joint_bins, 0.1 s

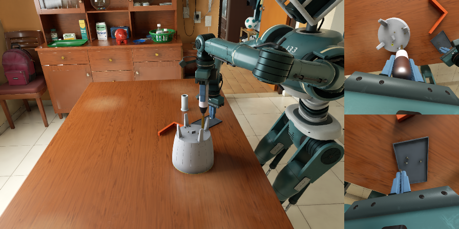R joints 69 45 -94 117 -111 82 34, 361 -162 60, -3 -2 -100, 64 -77 0, 2. L joints 109 29 -98 98 -73 89 45, 449 93 294, 0 -1 -100, -38 -93 1, 36. Torso joints 397. Base. Camera 595 1004 716, -2 -88 -48, -100 3 -3

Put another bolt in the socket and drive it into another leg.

127 130 132 134 119 115 125 0 128 128 128 128 128 128 128 1 128 128 128 128
